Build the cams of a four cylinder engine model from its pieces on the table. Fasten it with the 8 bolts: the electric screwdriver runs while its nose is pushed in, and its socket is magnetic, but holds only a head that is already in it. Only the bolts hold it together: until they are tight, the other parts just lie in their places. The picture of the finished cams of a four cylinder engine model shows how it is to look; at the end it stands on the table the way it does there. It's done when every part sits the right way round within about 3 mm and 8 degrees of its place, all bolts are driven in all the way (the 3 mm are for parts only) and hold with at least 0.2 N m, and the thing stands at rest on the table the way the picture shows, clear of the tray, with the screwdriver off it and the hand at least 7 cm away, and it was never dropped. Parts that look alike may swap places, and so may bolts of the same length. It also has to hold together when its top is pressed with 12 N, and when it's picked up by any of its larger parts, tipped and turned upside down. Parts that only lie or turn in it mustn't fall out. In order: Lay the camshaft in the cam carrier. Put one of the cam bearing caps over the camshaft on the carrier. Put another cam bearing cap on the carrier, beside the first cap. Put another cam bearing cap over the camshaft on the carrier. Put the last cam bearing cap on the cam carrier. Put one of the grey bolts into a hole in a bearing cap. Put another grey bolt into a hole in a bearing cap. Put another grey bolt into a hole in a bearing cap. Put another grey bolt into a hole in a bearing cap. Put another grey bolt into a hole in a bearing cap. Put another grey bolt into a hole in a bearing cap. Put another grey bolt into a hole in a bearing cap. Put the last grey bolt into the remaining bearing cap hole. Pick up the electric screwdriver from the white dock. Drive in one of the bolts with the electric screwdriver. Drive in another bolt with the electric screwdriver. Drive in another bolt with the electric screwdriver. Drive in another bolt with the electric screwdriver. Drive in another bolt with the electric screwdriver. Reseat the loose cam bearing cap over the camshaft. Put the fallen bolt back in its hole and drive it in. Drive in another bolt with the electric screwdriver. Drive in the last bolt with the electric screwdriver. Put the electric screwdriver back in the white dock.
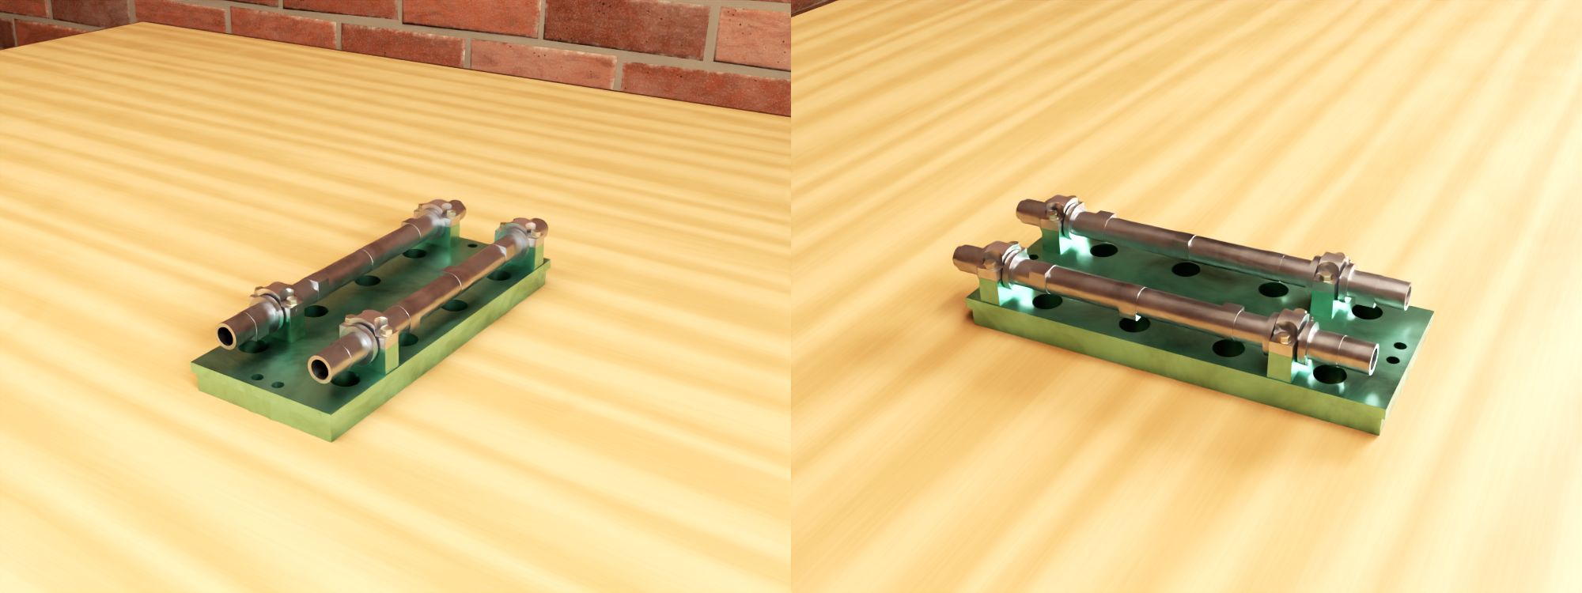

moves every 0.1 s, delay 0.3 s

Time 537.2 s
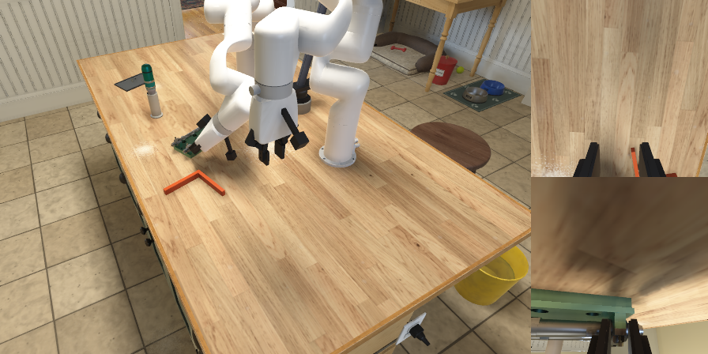C542 R447689494437573527461500408015e483598574 L507635414500600500417500445034e567559502

hold
hold
hold
hold
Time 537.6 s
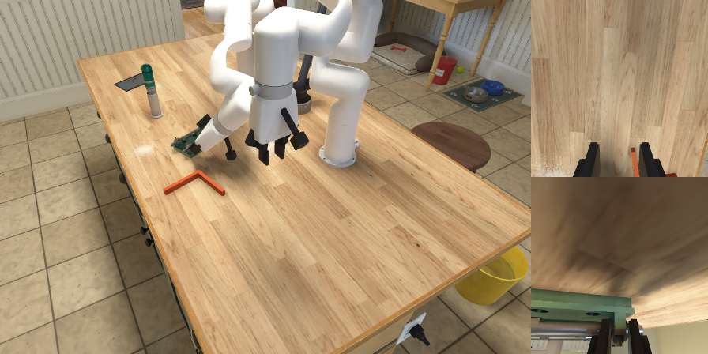C542 R447689494437573527461500408015e483598574 L507635414500600500417500445034e567559502

hold
hold
hold
hold
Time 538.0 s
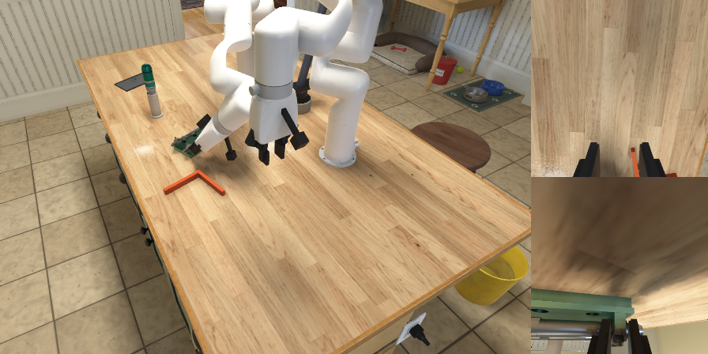C542 R447689494437573527461500408015e483598574 L507635414500600500417500445034e567559502

hold
hold
hold
hold
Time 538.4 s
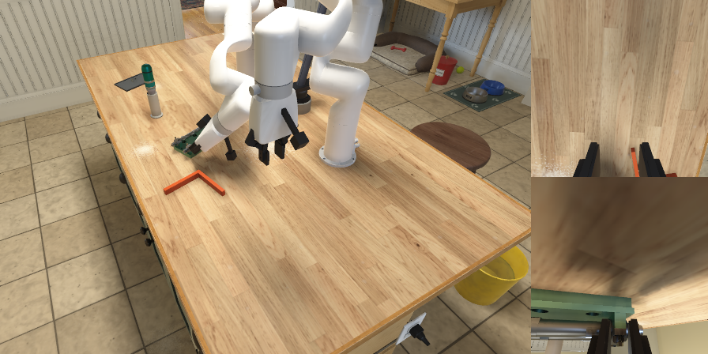C542 R447689494437573527461500408015e483598574 L507635414500600500417500445034e567559502

hold
hold
hold
hold
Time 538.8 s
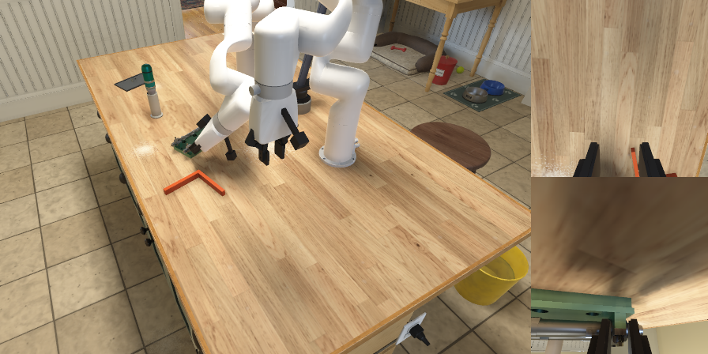C542 R447689494437573527461500408015e483598574 L507635414500600500417500445034e567559502

hold
hold
hold
hold
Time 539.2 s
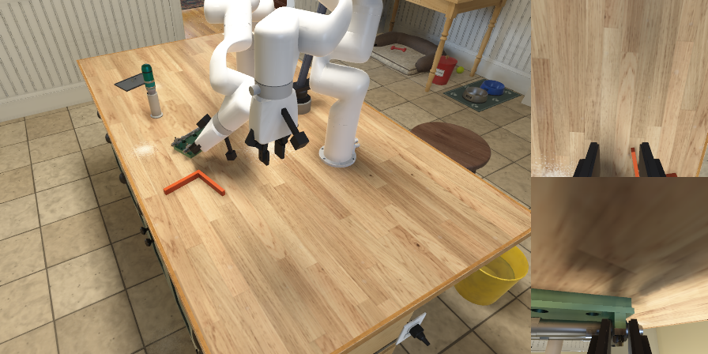C542 R447689494437573527461500408015e483598574 L507635414500600500417500445034e567559502

hold
hold
hold
hold
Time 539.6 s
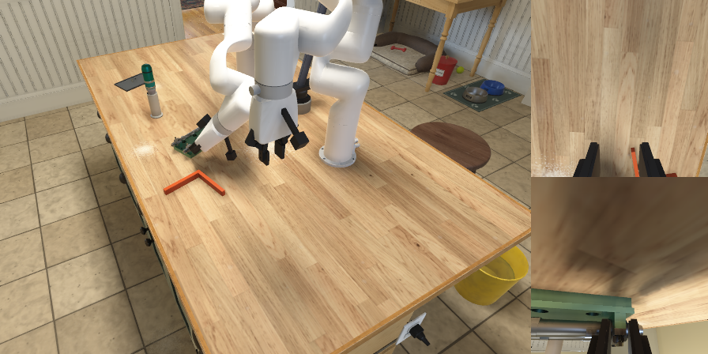C542 R447689494437573527461500408015e483598574 L507635414500600500417500445034e567559502

hold
hold
hold
hold
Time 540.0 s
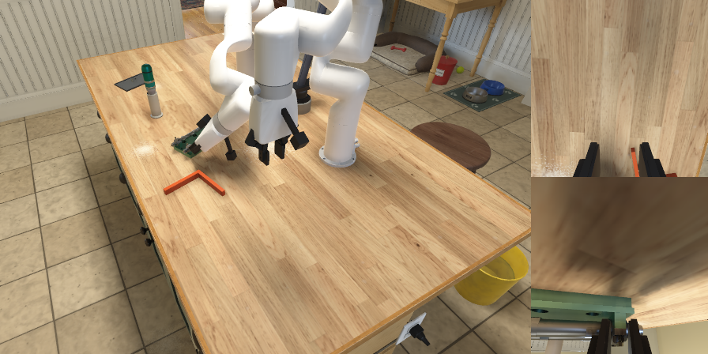C542 R447689494437573527461500408015e483598574 L507635414500600500417500445034e567559502

hold
hold
hold
hold
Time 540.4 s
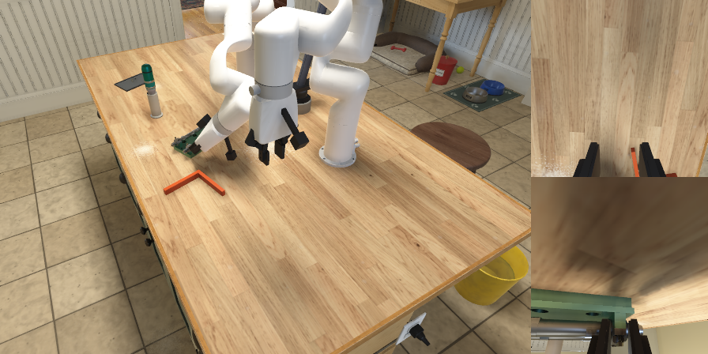C542 R447689494437573527461500408015e483598574 L507635414500600500417500445034e567559502

hold
hold
hold
hold
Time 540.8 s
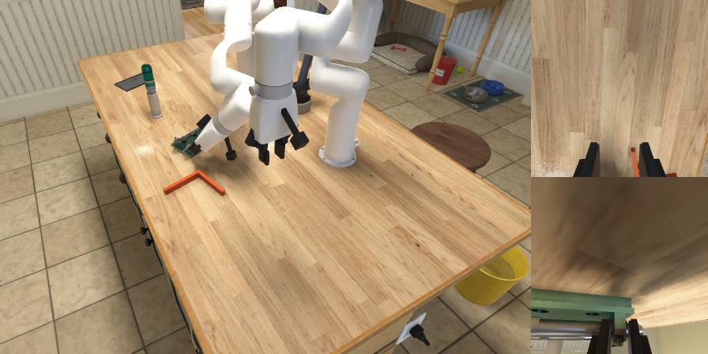C542 R447689494437573527461500408015e483598574 L507635414500600500417500445034e567559502

hold
hold
hold
hold
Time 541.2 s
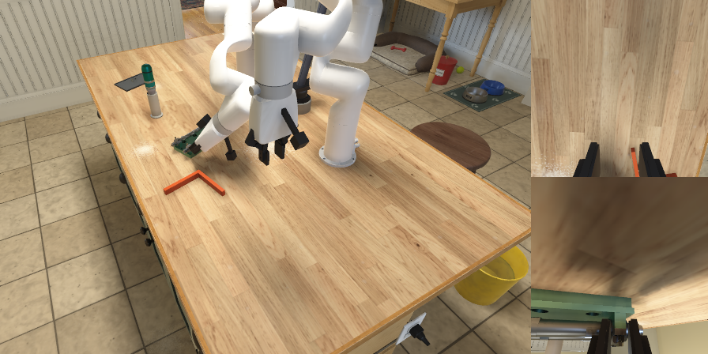C542 R447689494437573527461500408015e483598574 L507635414500600500417500445034e567559502

hold
hold
hold
hold
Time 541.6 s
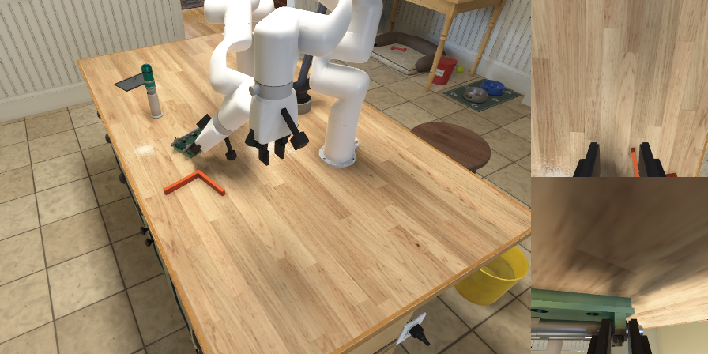C542 R447689494437573527461500408015e483598574 L507635414500600500417500445034e567559502

hold
hold
hold
hold
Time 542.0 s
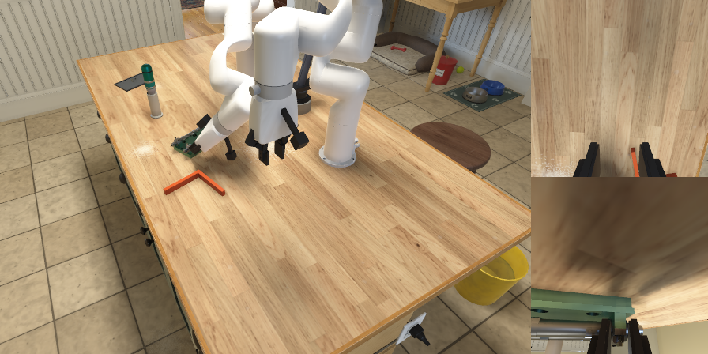C542 R447689494437573527461500408015e483598574 L507635414500600500417500445034e567559502

hold
hold
hold
hold
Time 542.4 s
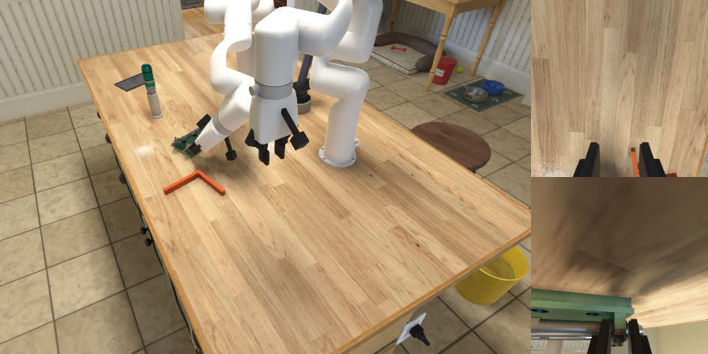C542 R447689494437573527461500408015e483598574 L507635414500600500417500445034e567559502

hold
hold
hold
hold
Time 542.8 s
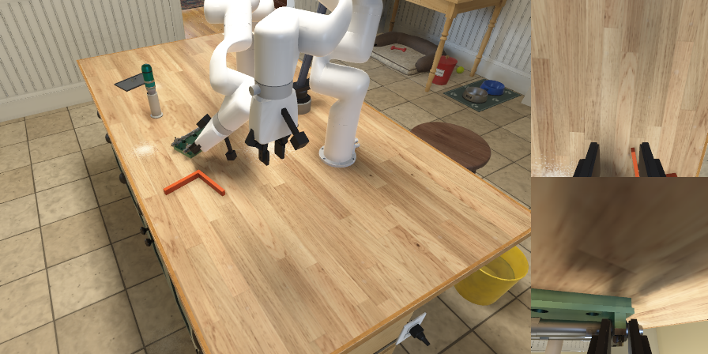C542 R447689494437573527461500408015e483598574 L507635414500600500417500445034e567559502

hold
hold
hold
hold
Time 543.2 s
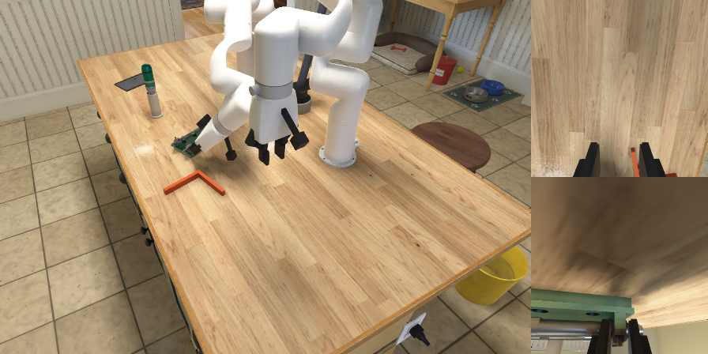C542 R447689494437573527461500408015e483598574 L507635414500600500417500445034e567559502

hold
hold
hold
hold
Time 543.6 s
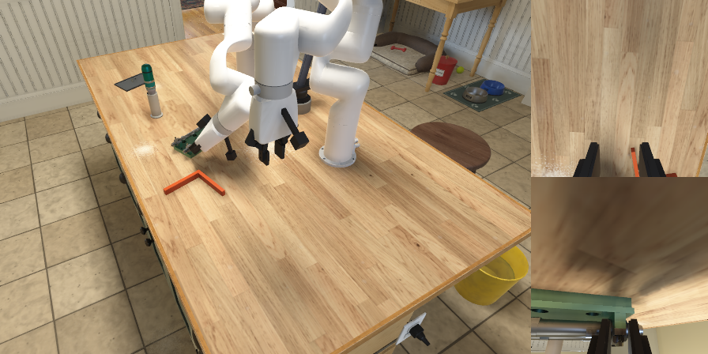C542 R447689494437573527461500408015e483598574 L507635414500600500417500445034e567559502

hold
hold
hold
hold
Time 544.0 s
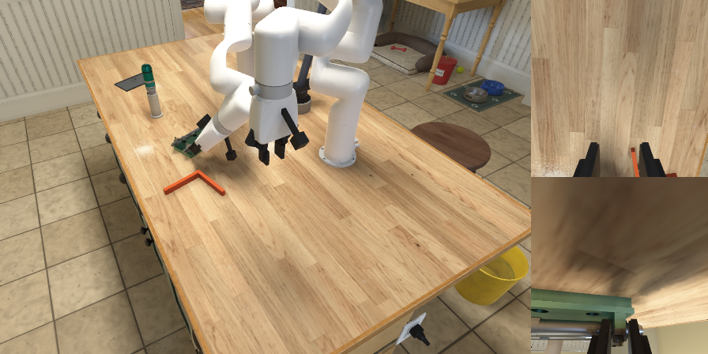C542 R447689494437573527461500408015e483598574 L507635414500600500417500445034e567559502

hold
hold
R500499499
R500497500
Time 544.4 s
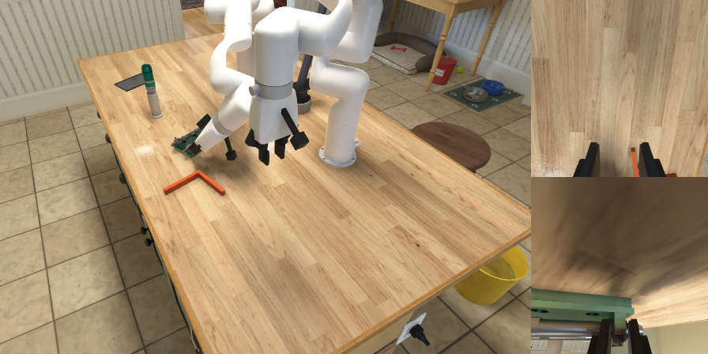C542 R447689494437573527461500408015e483598574 L507635414500600500417500445034e567559502

R500493502
R499490504
R498488510500501498500
R498487518501502497500
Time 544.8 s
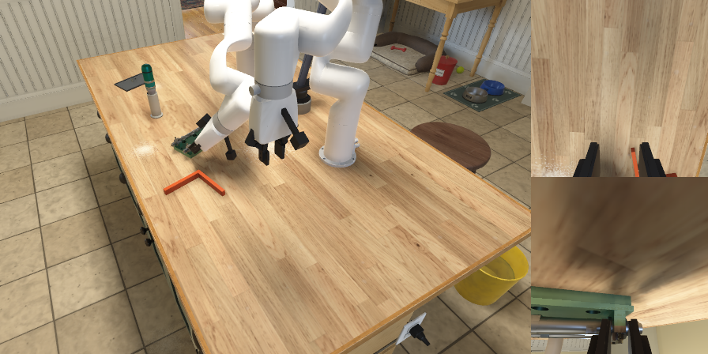C542 R447688494437573527461500408015e484598574 L507635414500600500417500445034e567559502

R496486526501503495500
R495487534501504494500
R491488541501505493500
R493489547500505491500
